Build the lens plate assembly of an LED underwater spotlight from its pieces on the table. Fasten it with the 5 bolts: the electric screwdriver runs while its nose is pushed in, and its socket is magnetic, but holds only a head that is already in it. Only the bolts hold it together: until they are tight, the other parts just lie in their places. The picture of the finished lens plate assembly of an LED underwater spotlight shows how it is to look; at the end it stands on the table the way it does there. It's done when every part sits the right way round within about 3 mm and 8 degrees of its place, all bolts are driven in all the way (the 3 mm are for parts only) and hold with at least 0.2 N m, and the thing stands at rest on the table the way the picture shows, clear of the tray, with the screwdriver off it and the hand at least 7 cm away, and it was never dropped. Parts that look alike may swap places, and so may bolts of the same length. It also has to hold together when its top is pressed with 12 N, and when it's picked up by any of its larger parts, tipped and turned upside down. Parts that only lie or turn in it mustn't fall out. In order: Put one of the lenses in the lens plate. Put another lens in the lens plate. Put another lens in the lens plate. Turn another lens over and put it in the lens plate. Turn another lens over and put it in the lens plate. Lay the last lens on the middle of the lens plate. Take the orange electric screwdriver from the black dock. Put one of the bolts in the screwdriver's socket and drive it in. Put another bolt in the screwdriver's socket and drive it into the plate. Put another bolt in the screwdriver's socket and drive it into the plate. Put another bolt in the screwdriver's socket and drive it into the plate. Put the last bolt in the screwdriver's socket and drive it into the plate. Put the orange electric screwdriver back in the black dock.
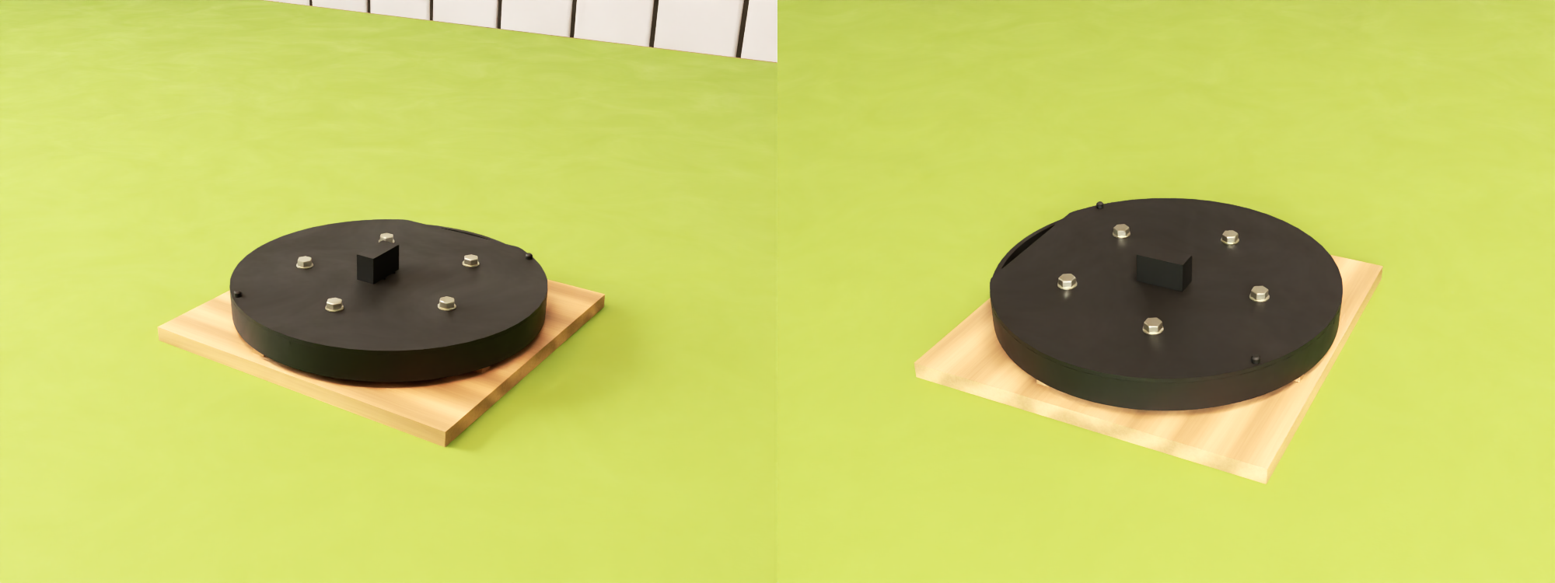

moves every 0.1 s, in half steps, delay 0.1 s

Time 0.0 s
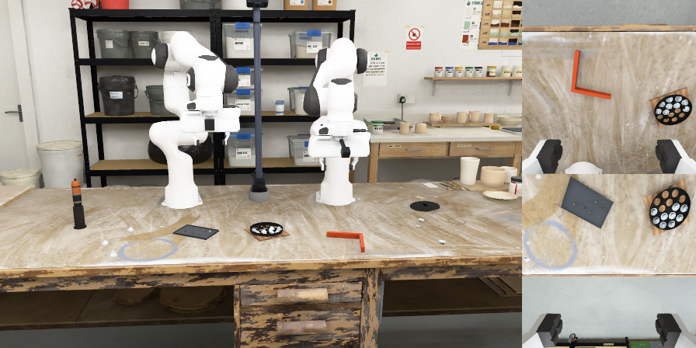C514 R456566623500600500600500505080e413490732 L563584605500600500400500496080e585494717

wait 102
R498502500500500500460
R490508503500500500460
R480518507502502500460
R465530510504504500469
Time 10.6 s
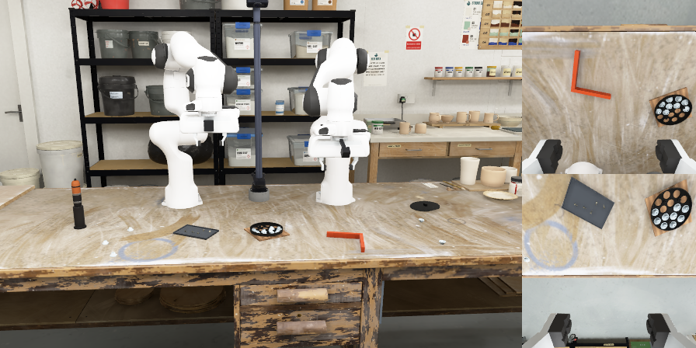C514 R455567623500600500600500504057e413490733 L563584605500600500400500496080e585494717

R453544515506504500500
R439556520508504501500
R430566526508506501500
R424570529508506501500
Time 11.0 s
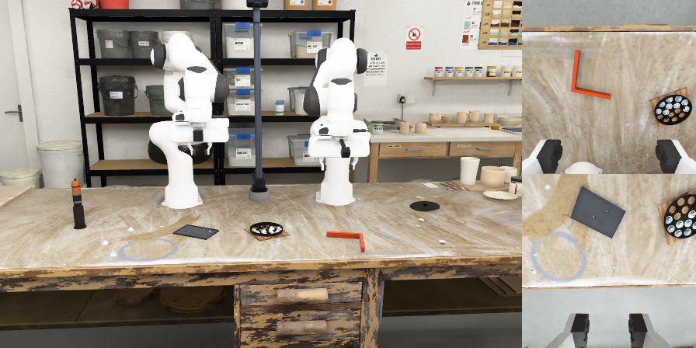C514 R444576627500600505600500502033e411490734 L563584605500600500400500496080e585494717

R424568531508506501500
R424570533510506501500
R426572535510506499500
R428572533510506499500
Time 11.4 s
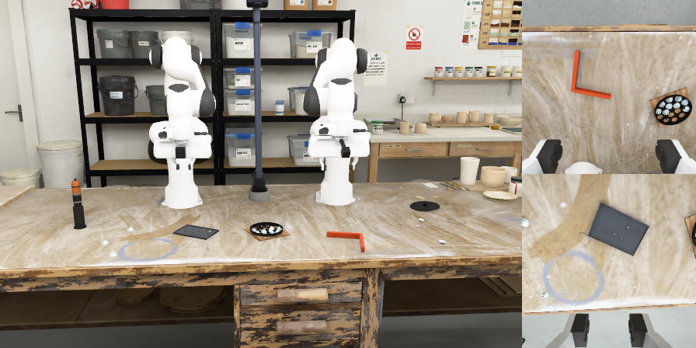C514 R429591633501599512600500497033e410490735 L563584605500600500400500496080e585494717

R428570531508506501500
R422572531510506501500
R418574531510506501500
R416572529510506501500
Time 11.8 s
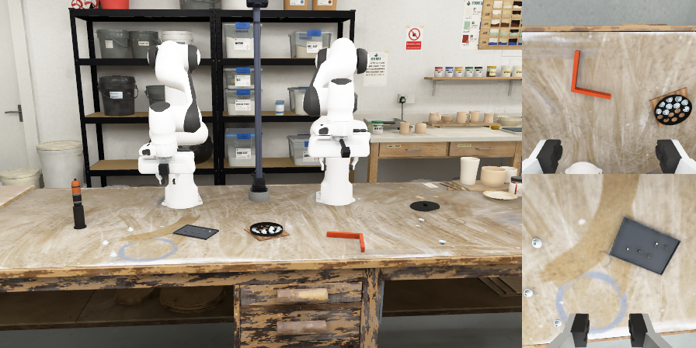C514 R413606640502598519600499493033e409490731 L563584605500600500400500496080e585494717

R418570531508506501500
R420568533508506501500
R424566535510506501500
R420566533510506501500
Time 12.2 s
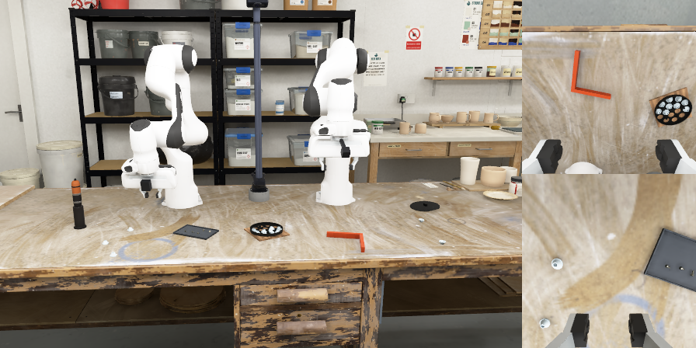C514 R396621646503597525599499489033e406491722 L563584605500600500400500496080e585494717

R418566531508506501500
R422564529508504499500
R436556526508504501500
R453548517506504500500
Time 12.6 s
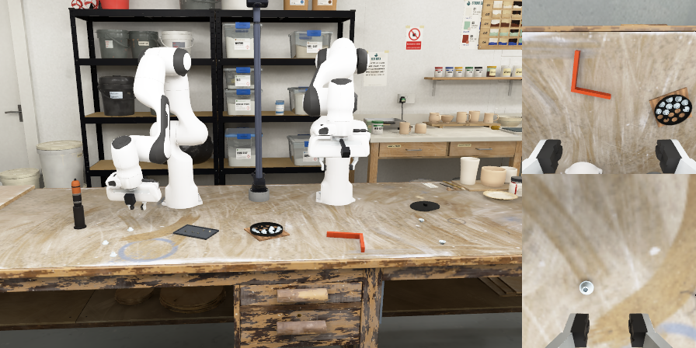C514 R379634653506595532599499485033e403494709 L563584605500600500400500496080e585494717

R469542508
R480544503
R488544499500500502500
R496538498
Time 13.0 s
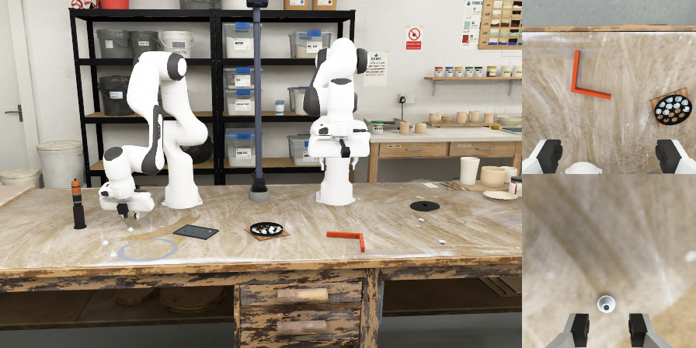C514 R373644654506594534599499484033e400499699 L563584605500600500400500496080e585494717

R500526498
R500514498500500500500
hold
hold
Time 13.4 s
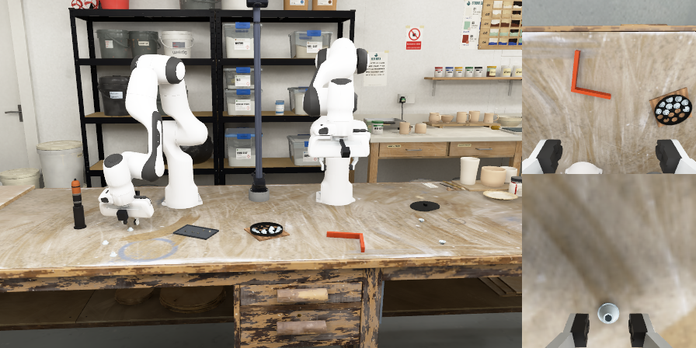C514 R373649654506594534599500484033e399502693 L563584605500600500400500496080e585494717

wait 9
R500502500
R500508502
R500510502
R500510502
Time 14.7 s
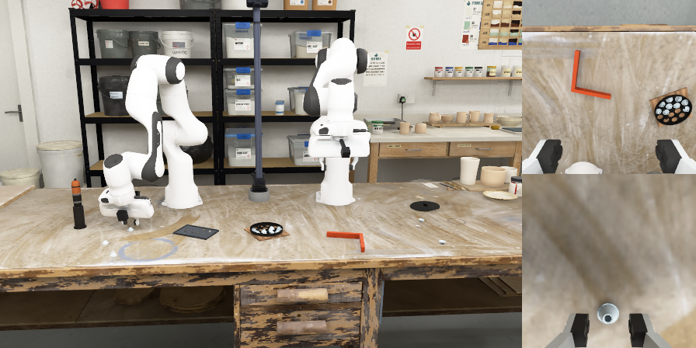C514 R373649654506594534599500484033e399502693 L563584605500600500400500496080e585494717

R500508500
R500512502
R500512502
R500510502
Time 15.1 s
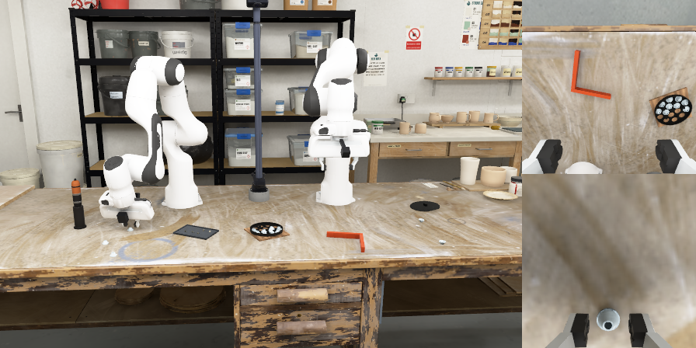C514 R373651654506594534599500484033e399503691 L563584605500600500400500496080e585494717

R500506498
R500506500
R500506500
hold
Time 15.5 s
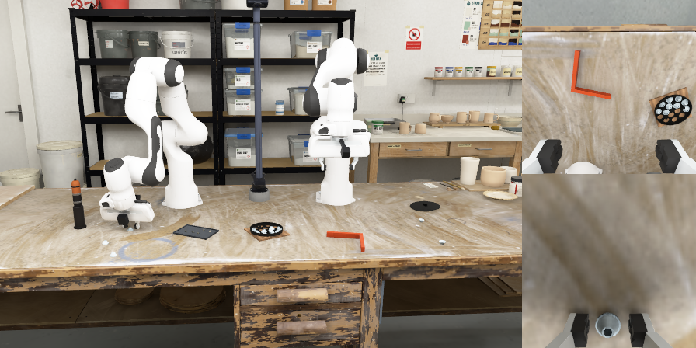C514 R373653654506594534599500484033e398505689 L563584605500600500400500496080e585494717

R500502500
R500502500
hold
R502502500
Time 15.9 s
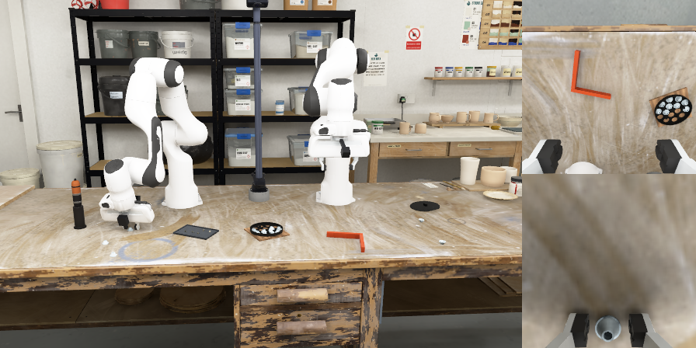C514 R373654654506594534599500484033e398505689 L563584605500600500400500496080e585494717

hold
R500502502
R500500500
hold
R500500500
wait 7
R500500500500500500496
hold
R500500500500500500496
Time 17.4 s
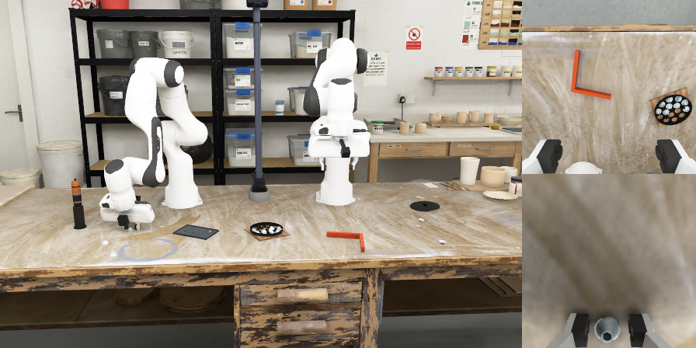C514 R373654654506594534599500484029e398505689 L563584605500600500400500496080e585494717

R500500500500500500496
hold
R500500500500500500496
hold
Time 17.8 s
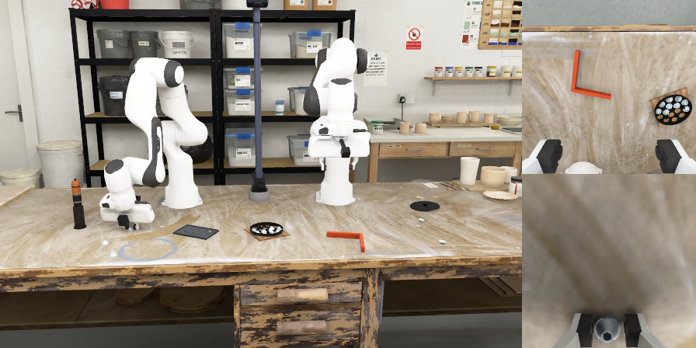C514 R373654654506594534599500484022e398505689 L563584605500600500400500496080e585494717

R500500500500500500496
hold
R500500500500500500496
R500500500500500500505
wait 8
R500492500
R500482500
R500464498
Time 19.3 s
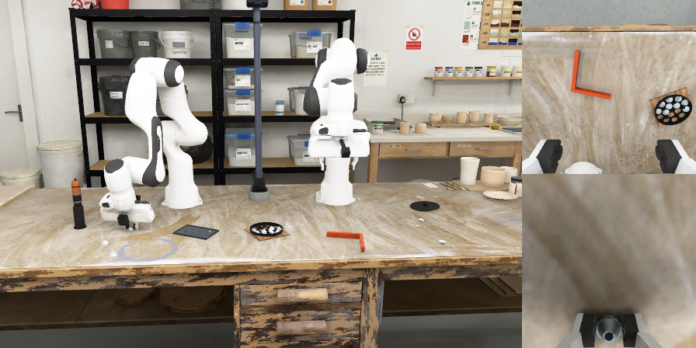C514 R373653655506594534599500484021e398505689 L563584605500600500400500496080e585494717

R504450496
R518450493502500500500
R539462492506500498500
R567480490508500499500
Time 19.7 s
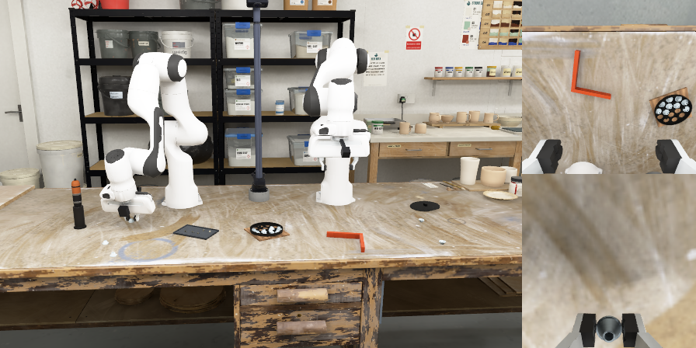C514 R376644654506594534599500484021e400500697 L564584605500600501400500496080e585494717

R591492488508500499500
R605498487510500499500
R607498485510500497500
R607498483510500497500
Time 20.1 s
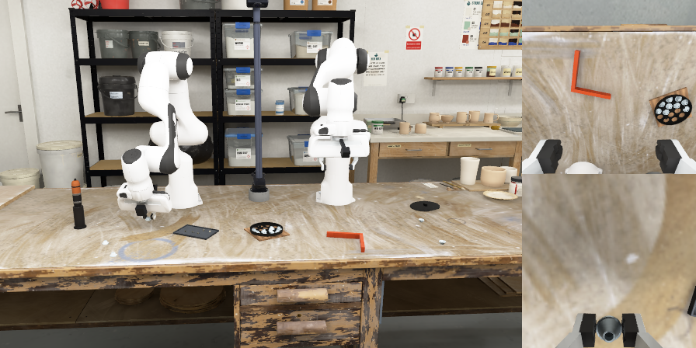C514 R394642651506591540599501483021e405498698 L563584605500600501400500496080e585494717

R605498483508500497500
R603498485508500497500
R601498486510500497500
R605498489510500497500
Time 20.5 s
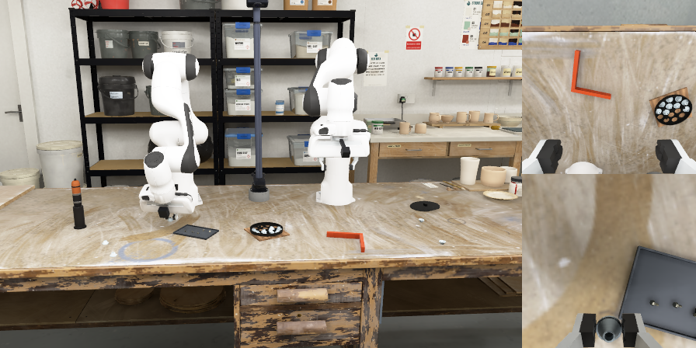C514 R416641648508589546599500483021e411500696 L563584605500600500400500496080e585494717

R607496489510500497500
R607496491510498499500
R605496489510500499500
R603498489508500497500
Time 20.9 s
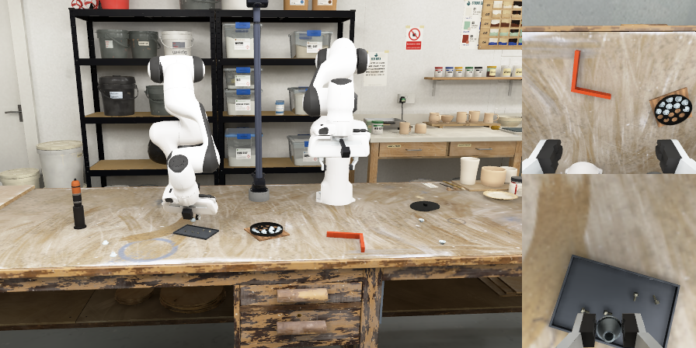C514 R438641646508585552599501484021e417502692 L563584605500600500400500496080e585494717

R601496490508500497500
R604496497510500497500
R608498501510500497500
R610498505510500497500
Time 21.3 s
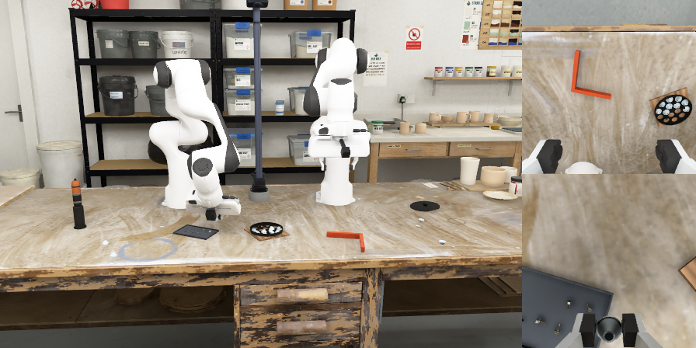C514 R460640645509581558599501484021e424506688 L563584605500600500400500496080e585494717

R608498505508500497500
R606496503508502497500
R606496505510502497500
R598496502510500499500
